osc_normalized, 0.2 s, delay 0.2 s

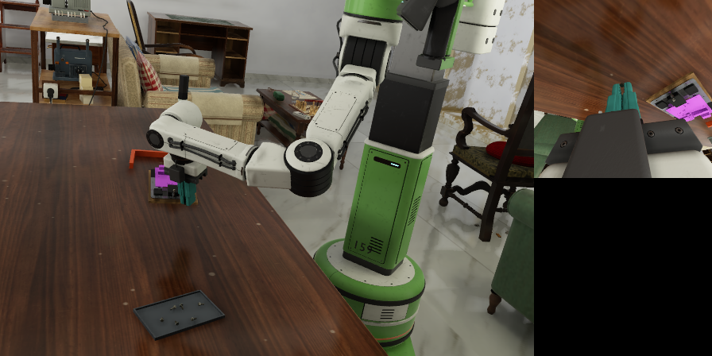R 612 -277 81, -25 -4 -97, 16 -99 0, 6. Base. Camera 1533 517 629, -79 -49 -36, -56 81 13

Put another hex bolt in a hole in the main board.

[-0.208, -0.174, 0.000, -0.026, -0.162, -0.291, 1.00, 0.000, 0.000, 0.000]
